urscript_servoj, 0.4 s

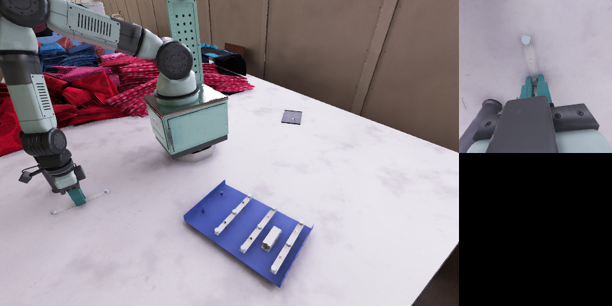R joints 96 59 18 114 -59 18 -120, 60 -441 14, 0 1 -100, 100 1 0, 12. Camera 772 -308 553, -69 44 -58, 56 83 -3
servoj([1.6834, 1.0222, 0.3090, 1.9846, -1.0242, 0.3101, -2.0965])
rq_move(223)

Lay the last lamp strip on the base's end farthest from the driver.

servoj([1.6987, 1.0012, 0.3288, 1.9955, -1.0120, 0.3279, -2.1099])
rq_move(245)
